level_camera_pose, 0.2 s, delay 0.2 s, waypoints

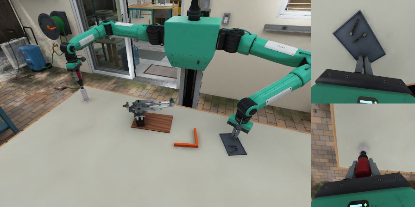R -560 550 1041, 1 100 0, -11 0 -99, 37. L 426 720 629, -2 100 1, -72 -3 69, 5. Base. Camera 1510, -2 61 79, 100 3 0
R360637510501600500489500401037 L607680407498600501428497569005 B500500500

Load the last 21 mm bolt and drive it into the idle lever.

R361619510500600501489501401000 L597674409485599507438485577000
